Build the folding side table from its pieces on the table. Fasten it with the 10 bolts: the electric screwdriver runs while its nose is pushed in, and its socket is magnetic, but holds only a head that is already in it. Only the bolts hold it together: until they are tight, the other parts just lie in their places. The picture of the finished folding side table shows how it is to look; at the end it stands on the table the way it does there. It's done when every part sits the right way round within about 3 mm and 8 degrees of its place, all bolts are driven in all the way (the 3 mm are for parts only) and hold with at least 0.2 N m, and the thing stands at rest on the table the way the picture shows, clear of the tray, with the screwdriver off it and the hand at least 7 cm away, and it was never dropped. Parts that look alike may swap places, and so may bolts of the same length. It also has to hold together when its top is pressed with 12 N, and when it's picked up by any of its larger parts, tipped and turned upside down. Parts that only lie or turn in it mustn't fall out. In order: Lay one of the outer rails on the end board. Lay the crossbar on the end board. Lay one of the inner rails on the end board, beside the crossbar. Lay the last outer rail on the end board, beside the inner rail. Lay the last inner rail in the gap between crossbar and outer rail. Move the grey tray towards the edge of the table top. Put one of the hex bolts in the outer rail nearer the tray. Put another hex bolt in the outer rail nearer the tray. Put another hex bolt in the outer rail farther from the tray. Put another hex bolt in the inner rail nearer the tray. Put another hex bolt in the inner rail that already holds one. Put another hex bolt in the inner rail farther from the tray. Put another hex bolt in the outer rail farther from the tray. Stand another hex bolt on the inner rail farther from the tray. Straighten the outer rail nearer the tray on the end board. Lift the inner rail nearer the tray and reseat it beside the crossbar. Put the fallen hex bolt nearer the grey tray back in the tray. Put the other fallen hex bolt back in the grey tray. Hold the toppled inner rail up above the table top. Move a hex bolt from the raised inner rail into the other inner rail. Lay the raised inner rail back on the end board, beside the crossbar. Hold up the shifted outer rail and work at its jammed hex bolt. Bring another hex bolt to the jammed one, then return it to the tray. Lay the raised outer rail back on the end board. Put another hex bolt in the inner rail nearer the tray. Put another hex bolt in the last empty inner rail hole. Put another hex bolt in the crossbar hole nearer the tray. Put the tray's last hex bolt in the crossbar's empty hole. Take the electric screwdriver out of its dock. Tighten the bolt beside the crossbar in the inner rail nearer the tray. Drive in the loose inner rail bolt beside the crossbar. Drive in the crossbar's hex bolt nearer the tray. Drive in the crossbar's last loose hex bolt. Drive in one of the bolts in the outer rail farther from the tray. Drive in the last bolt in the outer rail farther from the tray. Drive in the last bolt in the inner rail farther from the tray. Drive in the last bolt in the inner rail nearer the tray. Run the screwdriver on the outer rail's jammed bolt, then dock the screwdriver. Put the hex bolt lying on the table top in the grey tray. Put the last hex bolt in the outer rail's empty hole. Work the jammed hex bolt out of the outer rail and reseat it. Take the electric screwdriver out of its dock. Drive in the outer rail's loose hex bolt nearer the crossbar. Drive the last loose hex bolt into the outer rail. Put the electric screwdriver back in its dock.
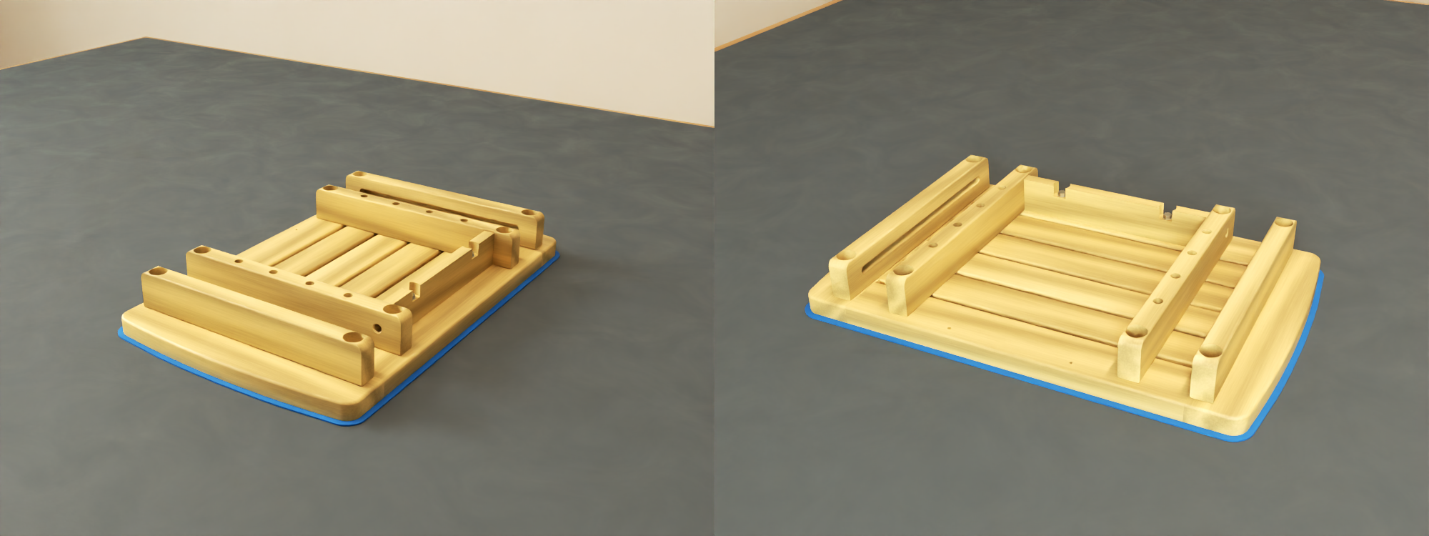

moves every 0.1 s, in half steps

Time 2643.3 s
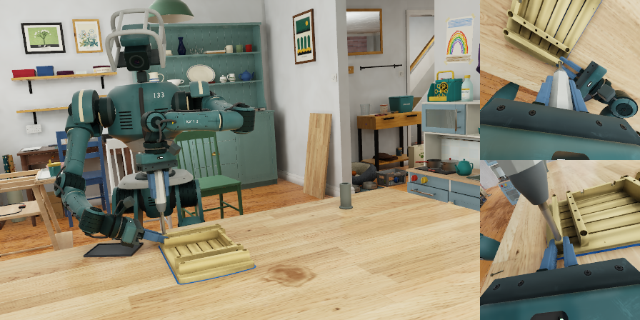C509 R438604556585543531534501406013e353568601 L436571557498600499420497440030e501522598

hold
hold
hold
hold
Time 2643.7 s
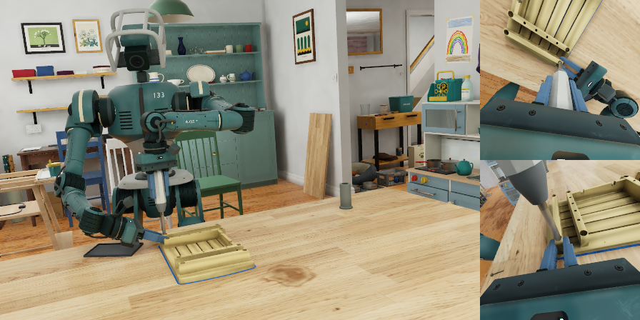C509 R438604556585543531534501406013e353568601 L436571557499600499420498440030e501522598

hold
hold
hold
hold
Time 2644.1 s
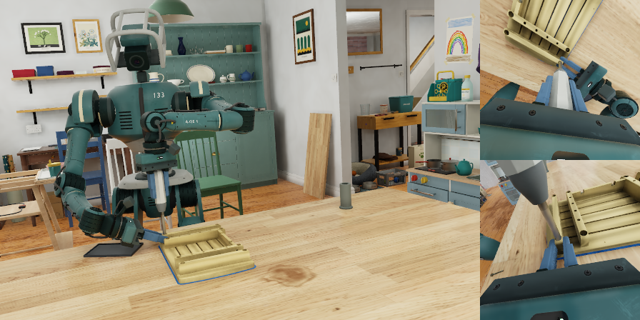C509 R438604556585543531534501406013e353568601 L436571557498600499420498440030e501522598

hold
hold
hold
hold
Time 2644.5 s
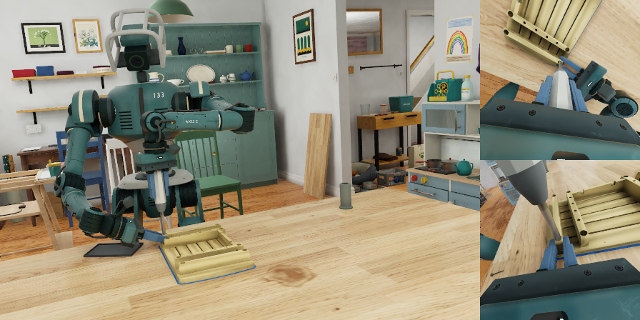C509 R438604556585543531534501406013e353568601 L436571557498600499420498440030e501522598

hold
hold
hold
hold
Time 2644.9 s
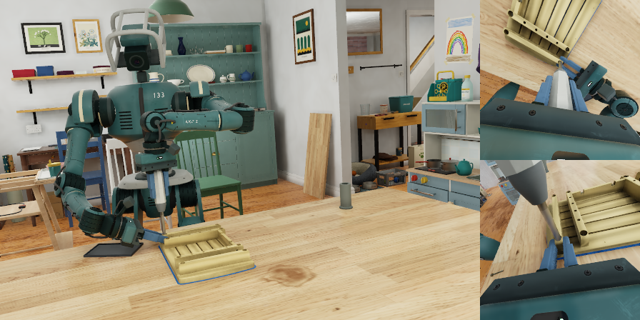C509 R438604556585543531534501406013e353568601 L436571557498600499420498440030e500522598

hold
hold
hold
hold
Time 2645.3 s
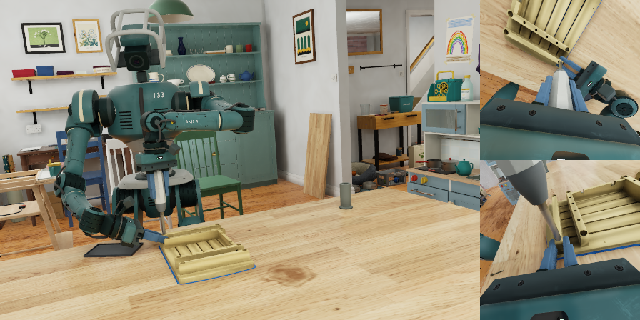C509 R438604556585543531534501406013e353568601 L436570557498600499420497440030e501522598

hold
hold
hold
hold
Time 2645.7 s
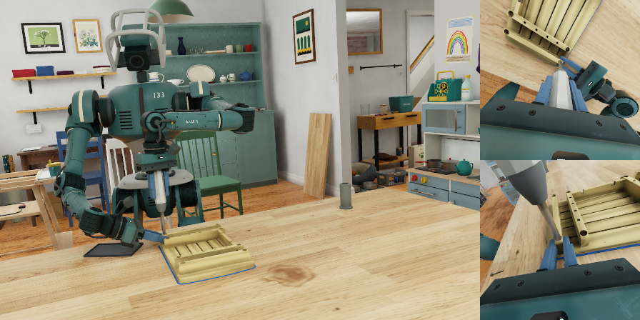C509 R438604556585543531534501406013e353568601 L436571557498600499420498440030e501522598

hold
hold
hold
hold
